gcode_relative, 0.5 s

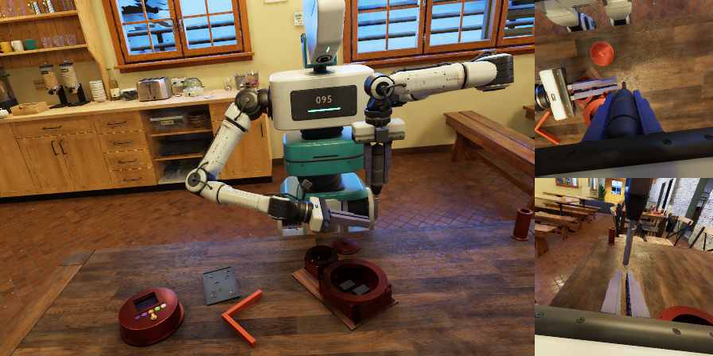R 331 87 147, 0 96 -27, 100 0 0, 8. L 330 120 284, 0 0 -100, -2 100 0, 36. Base. Camera 1256 -121 718, -91 -7 -40, -3 99 -10

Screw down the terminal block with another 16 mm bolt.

T1 G91 G1 X-0.3 Y-1.2 Z0.3 A0.0 B0.0 C0.0 S9.1
T2 G91 G1 X0.0 Y0.0 Z0.0 A0.0 B0.0 C0.0 S0.0
